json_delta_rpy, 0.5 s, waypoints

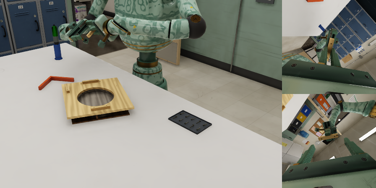R 400 13 1041, 0 97 25, -86 -13 49, 96. L 398 77 1050, 1 -96 -29, 52 -25 82, 12. Base. Camera 1091 1198 1402, -58 -67 -46, -76 66 0

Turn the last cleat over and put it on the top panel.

{"right": {"position": {"x": 17.0, "y": -104.5, "z": -28.6}, "rotation": {"roll": -27.6, "pitch": 3.9, "yaw": -12.4}}, "left": {"position": {"x": -18.8, "y": 28.8, "z": -92.0}, "rotation": {"roll": 31.7, "pitch": 10.4, "yaw": 10.8}, "grip": 0.00}}
